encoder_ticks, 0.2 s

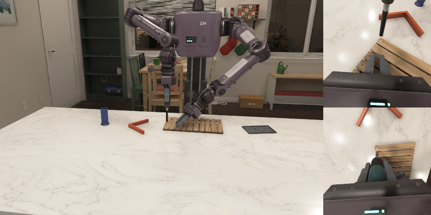R joints 103 24 -121 89 -65 11 65, 516 -126 934, 0 0 -100, -100 0 0, 33. L joints 66 25 -121 86 4 -12 -105, 488 -68 792, 38 -66 -64, -87 -50 0, 12. Torso joints 783. Base. Camera 1741 43 1273, -94 -15 -30, -16 99 0
3214,2324,676,3065,1313,2177,2784,33,2800,2328,672,3028,2097,1908,858,12,783,0,0,2048

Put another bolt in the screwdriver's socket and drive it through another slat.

3236,2284,697,3051,1288,2206,2809,0,2855,2371,678,3103,2027,1883,883,12,781,0,0,2048
